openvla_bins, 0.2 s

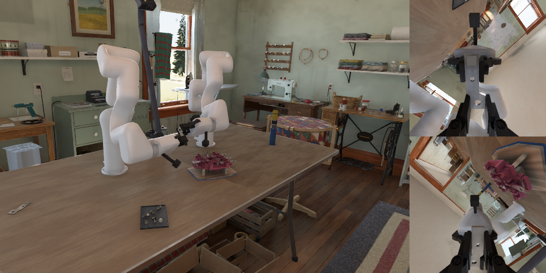R -104 21 1292, 69 -17 71, -54 53 65, 19. L -97 -35 1331, -71 14 -69, 53 -53 -66, 23. Camera 1345, 3 -96 -28

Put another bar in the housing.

128 128 128 128 128 128 114 128 128 128 128 128 128 27
